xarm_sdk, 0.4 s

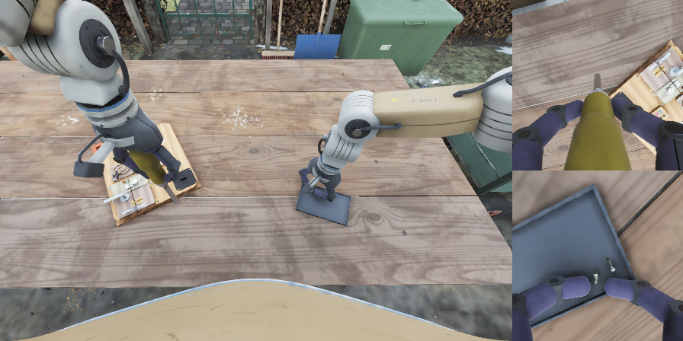R 396 -171 9, 5 5 -100, 74 67 7, 12, tips 0 -15 130, 0 14 131. L 303 184 253, -2 2 -100, 19 98 2, 22, tips 0 19 146, 0 -19 146. Base. Head 0 57. Camera 92 0 593, 54 0 -84, 0 -100 0
right.set_servo_cartesian([396.5, -171.0, 8.6, 176.0, -0.2, 132.2])
right.set_gripper_position(80)
right.move_thumb(0.0, -14.5, 130.0)
right.move_index(0.0, 13.9, 130.5)
left.set_servo_cartesian([302.9, 183.9, 253.1, 179.1, -1.2, 168.9])
left.set_gripper_position(147)
left.move_thumb(0.0, 19.4, 145.5)
left.move_index(0.0, -19.0, 145.9)
base.move(0.0, 0.0, 0.0)
head.move(-0.1, 57.0)

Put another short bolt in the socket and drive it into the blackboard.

right.set_servo_cartesian([397.0, -170.3, 3.2, 176.0, -0.3, 131.5])
right.set_gripper_position(81)
right.move_thumb(0.0, -15.0, 130.5)
right.move_index(0.0, 14.2, 130.7)
left.set_servo_cartesian([302.8, 183.7, 253.9, 179.2, -1.2, 168.9])
left.set_gripper_position(48)
left.move_thumb(0.0, -10.4, 129.8)
left.move_index(0.0, 23.4, 119.5)
base.move(0.0, -0.1, 0.0)
